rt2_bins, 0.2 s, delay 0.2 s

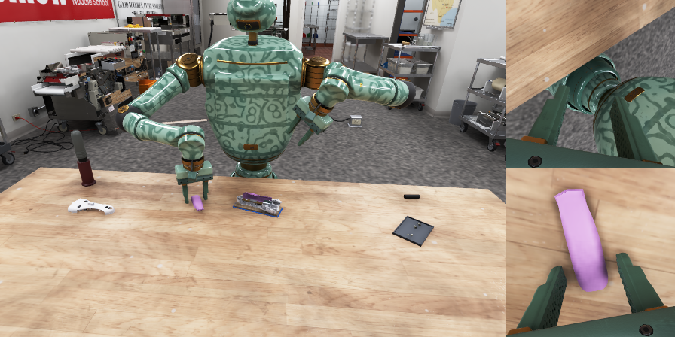R 461 -155 774, -5 -2 -100, 43 -90 0, 51. L 382 163 974, -31 -44 -84, -48 -69 54, 42. Base. Camera 1311 100 1326, -89 -7 -45, -8 100 1

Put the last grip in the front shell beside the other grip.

0 128 128 128 128 128 128 153 128 128 128 128 128 128 157 128 128 128
